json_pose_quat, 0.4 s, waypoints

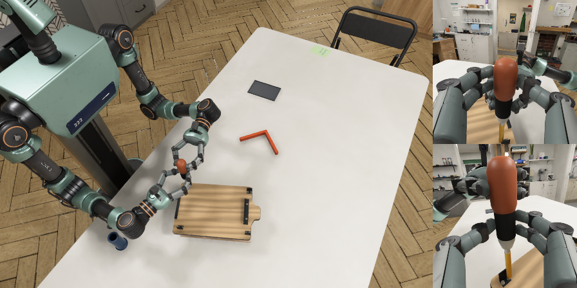R 495 -15 214, 19 98 3, 98 -19 -2, 23, tips 0 -19 143, 12 20 145, -12 21 145. L 496 -3 265, 16 -99 -6, -99 -16 0, 27, tips 0 23 145, 12 -21 146, -12 -21 146. Base. Camera 869 -334 1088, -32 46 -83, 86 51 -5
{"right": {"position": [0.495, -0.015, 0.214], "rotation": [0.460, -0.544, -0.438, -0.549], "gripper": 0.023, "thumb": [0.000, -0.019, 0.143], "index": [0.012, 0.020, 0.145], "middle": [-0.012, 0.021, 0.145]}, "left": {"position": [0.496, -0.003, 0.265], "rotation": [0.446, 0.554, -0.470, 0.523], "gripper": 0.027, "thumb": [0.000, 0.023, 0.145], "index": [0.012, -0.021, 0.146], "middle": [-0.012, -0.021, 0.146]}, "base": [0.000, 0.000, 0.000]}

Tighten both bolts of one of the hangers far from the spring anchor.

{"right": {"position": [0.497, -0.014, 0.210], "rotation": [0.457, -0.543, -0.444, -0.547], "gripper": 0.008, "thumb": [0.000, 0.008, 0.130], "index": [0.012, -0.001, 0.136], "middle": [-0.012, -0.002, 0.136]}, "left": {"position": [0.495, -0.002, 0.263], "rotation": [0.447, 0.554, -0.470, 0.522], "gripper": 0.012, "thumb": [0.000, -0.009, 0.129], "index": [0.012, 0.004, 0.135], "middle": [-0.012, 0.005, 0.136]}}
